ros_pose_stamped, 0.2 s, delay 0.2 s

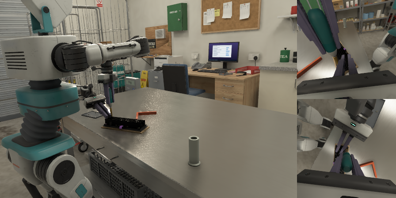R 406 -14 143, 0 0 -100, 98 18 0, 30. L 368 -19 66, -15 -87 -46, -98 17 0, 12. Base. Camera -490 -983 472, 77 59 -25, 59 -80 -6
right_pose: {position: {x: 0.4060, y: -0.0136, z: 0.1427}, orientation: {x: 0.641, y: 0.768, z: -0.001, w: 0.001}}
right_gripper: {position: 0.0303}
left_pose: {position: {x: 0.3681, y: -0.0194, z: 0.0662}, orientation: {x: 0.549, y: -0.656, z: 0.334, w: 0.396}}
left_gripper: {position: 0.0119}
base: {forward: 0.0000, left: 0.0000, turn_left: 0.000}

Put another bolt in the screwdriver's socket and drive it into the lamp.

right_pose: {position: {x: 0.4061, y: -0.0139, z: 0.1377}, orientation: {x: 0.641, y: 0.768, z: 0.000, w: 0.000}}
right_gripper: {position: 0.0000}
left_pose: {position: {x: 0.3675, y: -0.0188, z: 0.0634}, orientation: {x: 0.550, y: -0.657, z: 0.331, w: 0.395}}
left_gripper: {position: 0.0118}
